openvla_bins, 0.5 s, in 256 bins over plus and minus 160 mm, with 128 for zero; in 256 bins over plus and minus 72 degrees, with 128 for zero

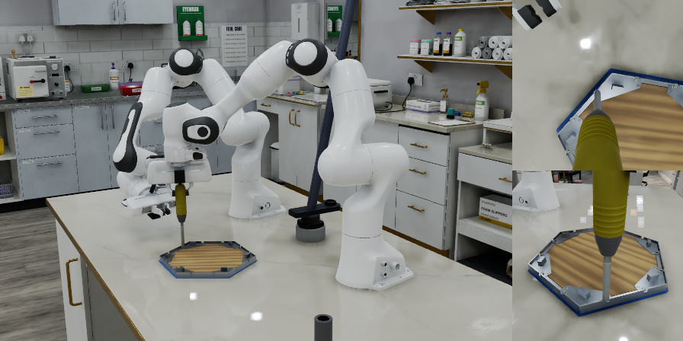R -309 140 2056, 62 41 -67, -77 16 -62, 9. L -241 69 1933, 1 96 27, 99 -5 13, 34. Camera 707, -2 -97 -23

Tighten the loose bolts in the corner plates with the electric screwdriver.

128 128 128 128 128 128 31 128 129 128 128 128 128 86
